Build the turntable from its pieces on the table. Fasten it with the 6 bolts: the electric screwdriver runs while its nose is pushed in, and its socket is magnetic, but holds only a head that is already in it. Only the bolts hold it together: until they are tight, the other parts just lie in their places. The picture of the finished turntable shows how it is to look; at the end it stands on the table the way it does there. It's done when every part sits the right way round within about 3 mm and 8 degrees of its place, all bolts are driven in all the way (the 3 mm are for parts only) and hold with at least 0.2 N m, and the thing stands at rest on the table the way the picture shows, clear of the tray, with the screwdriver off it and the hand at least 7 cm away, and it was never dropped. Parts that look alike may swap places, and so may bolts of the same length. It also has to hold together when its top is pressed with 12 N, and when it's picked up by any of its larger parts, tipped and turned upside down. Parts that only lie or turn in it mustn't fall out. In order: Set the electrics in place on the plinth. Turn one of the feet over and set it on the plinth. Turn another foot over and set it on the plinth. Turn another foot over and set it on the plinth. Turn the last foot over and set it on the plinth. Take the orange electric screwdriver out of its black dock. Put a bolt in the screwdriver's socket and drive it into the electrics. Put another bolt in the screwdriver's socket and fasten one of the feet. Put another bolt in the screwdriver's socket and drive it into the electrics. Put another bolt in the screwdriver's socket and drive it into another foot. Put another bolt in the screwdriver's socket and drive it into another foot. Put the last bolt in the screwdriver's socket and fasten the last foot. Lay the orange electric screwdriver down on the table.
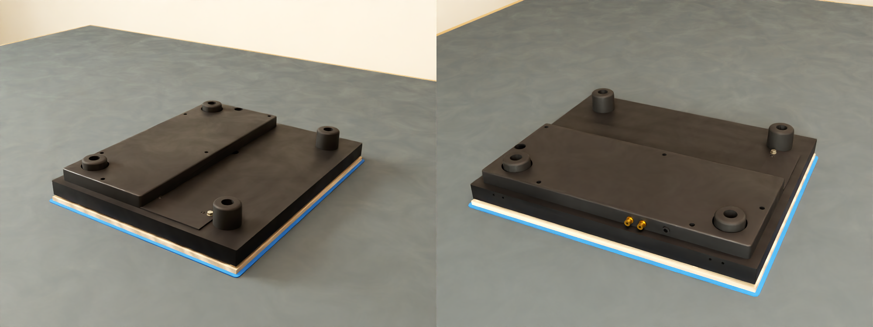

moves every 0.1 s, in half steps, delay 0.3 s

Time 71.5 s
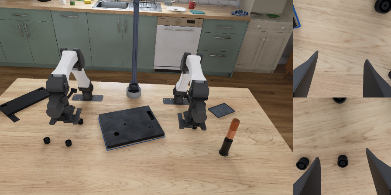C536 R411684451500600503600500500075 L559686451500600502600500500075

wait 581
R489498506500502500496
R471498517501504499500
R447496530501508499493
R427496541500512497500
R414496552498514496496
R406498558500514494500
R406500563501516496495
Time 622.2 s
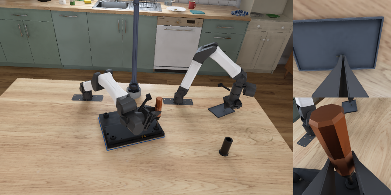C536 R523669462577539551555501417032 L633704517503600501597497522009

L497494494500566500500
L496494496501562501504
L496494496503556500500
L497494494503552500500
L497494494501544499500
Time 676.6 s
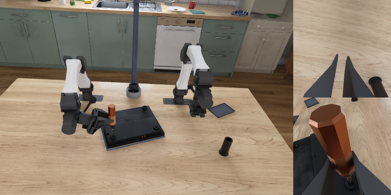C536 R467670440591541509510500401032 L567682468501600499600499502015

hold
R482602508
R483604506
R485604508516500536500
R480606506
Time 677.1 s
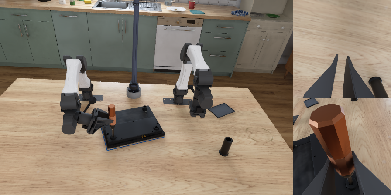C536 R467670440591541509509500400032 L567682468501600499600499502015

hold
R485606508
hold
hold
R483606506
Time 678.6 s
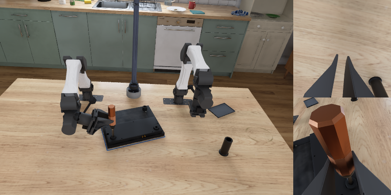C536 R467670440591541509509500400032 L567682468501600499600499502015

hold
R480608506514500538500
hold
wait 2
R485608508
hold
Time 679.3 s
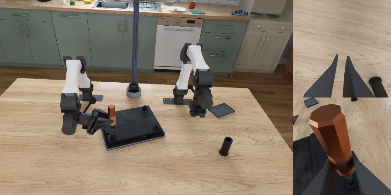C536 R467670440591541509510500400032 L567682468501600499600499502015

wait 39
R489582506511500529500
R496542504508500515500
R499512501505500507500
R501494501501500499500
R504476501498500493500
R506458503497500486500
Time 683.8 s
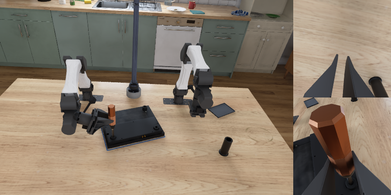C536 R467669441591540509510500400032 L567682468501600499600499502015

R504448504495500485500
R504444504
R506438505
R506430505
R506424505
R504418504
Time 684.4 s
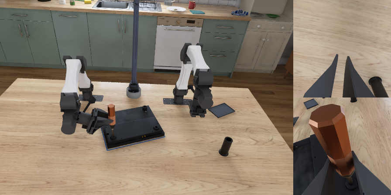C536 R467668440592539509509501400032 L567682468501600499600499502015

R502418504
R502430504495500482500
R503436506495502485500
R497432503494502489500
R487444502491502498500
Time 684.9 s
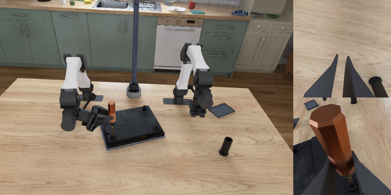C536 R467663440592539508509500400032 L567682468501600499600499502015

R473466500489506509500
R459488497488510522500
R450500495488510530500
R445508498490510534500
R443508499489508536500
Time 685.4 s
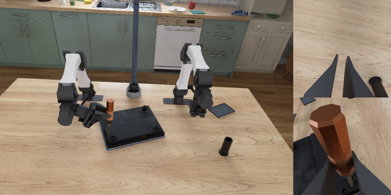C536 R463662440587549504505499400032 L567682468501600499600499502015

R439506498487508537500
R439506495487508537500
R439506493487506537500
R436510493487506540500
R432516491489506541500
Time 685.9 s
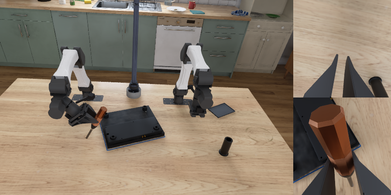C536 R446673439560580495498495400032 L567682468501600499600499502015

R427520490492506541500
R425526490495504544500
R423530489496504545500
R420534489498504544500
R415534489499506545500
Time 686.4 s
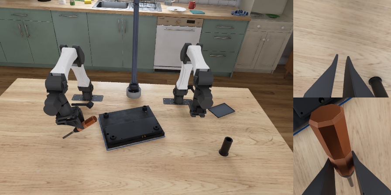C536 R427683438522597490496491400032 L567682468501600499600499502015

R416528491499506545500
R417524489499504545500
R429518489497504541500
R439512490496504534500
R456510492495502523500
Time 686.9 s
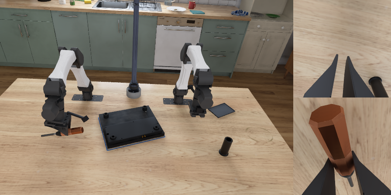C536 R406694437479598493496492400032 L567682468501600499600499502015

R478512491
R491512492496500504500
R497508492
R497502492
R493498490
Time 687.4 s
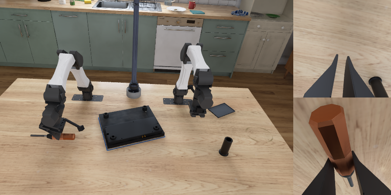C536 R395701436460591494496492400032 L567682468501600499600499502015

hold
hold
hold
R494488492
hold
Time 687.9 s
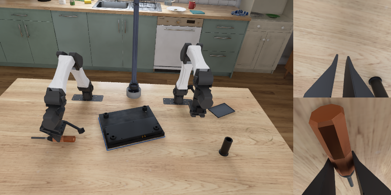C536 R395704436460591494496492400032 L567682468501600499600499502015

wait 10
R497492492
R498496490
R497498492
R497494492
R497492492
R497492492
R498498496497500503500
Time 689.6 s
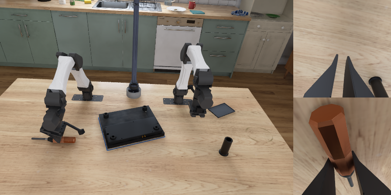C536 R396706436460591495496493400032 L567682468501600499600499502015

R499504501501500501500
R500504503
R501504501
hold
hold
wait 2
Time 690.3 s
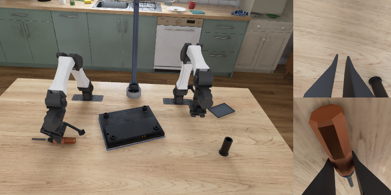C536 R396707436459591495496493400032 L567682468501600499600499502015

R500504503501500501521
hold
R497502500
R497488500500500500500
R501470499
R501450499
R500438497497500500500
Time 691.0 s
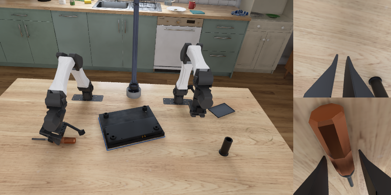C536 R395707436459591495496493400053 L567682468501600499600499502015

R501434496
R497440497
R500452500
R501464501
R499478501
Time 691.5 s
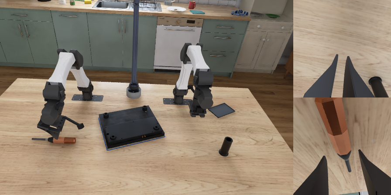C536 R395695436459591495496493400053 L567682468501600499600499502015

hold
hold
hold
hold
hold
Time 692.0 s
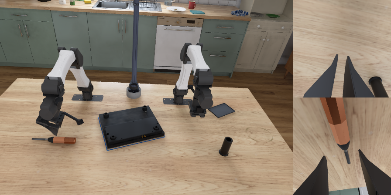C536 R396690436459591495496493400053 L567682468501600499600499502015

hold
hold
hold
hold
hold
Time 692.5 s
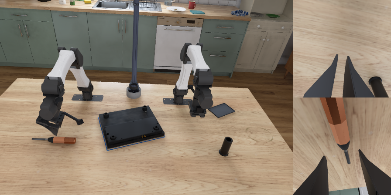C536 R396690436459591495496493400053 L567682468501600499600499502015

hold
hold
hold
hold
hold
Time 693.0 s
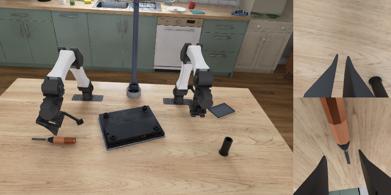C536 R396690436459591495496493400053 L567682468501600499600499502015

done
